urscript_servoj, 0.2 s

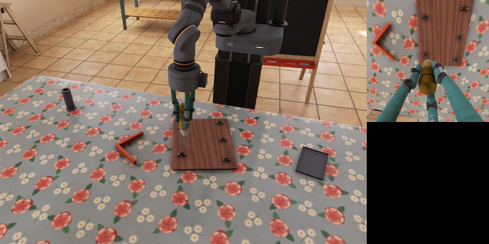R joints 17 -11 47 77 -17 64 -83, 656 -91 189, 0 0 -100, -87 50 -1, 36. Torso joints 803. Base. Camera 1398 141 766, -76 -24 -60, -29 96 -1
servoj([0.2950, -0.1920, 0.8284, 1.3480, -0.3022, 1.1254, -1.4539])
rq_move(182)
set_torso([0.803])
set_base([0.000, 0.000, 0.0000])

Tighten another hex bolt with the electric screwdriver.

servoj([0.3467, -0.2508, 0.8190, 1.3942, -0.2790, 1.0733, -1.4340])
rq_move(255)
set_torso([0.801])
